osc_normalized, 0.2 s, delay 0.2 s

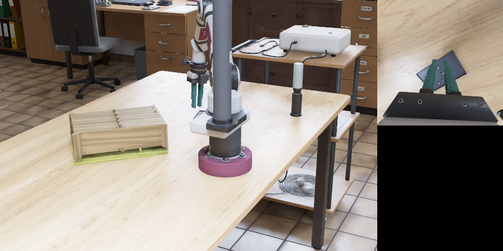R 309 -376 809, 9 -3 -100, -43 -90 -1, 17. Camera -715 1460 1517, 47 -81 -35, -87 -49 -2

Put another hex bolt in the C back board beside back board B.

[-0.026, -0.020, -0.004, 0.019, 0.014, -0.032, 0.58]
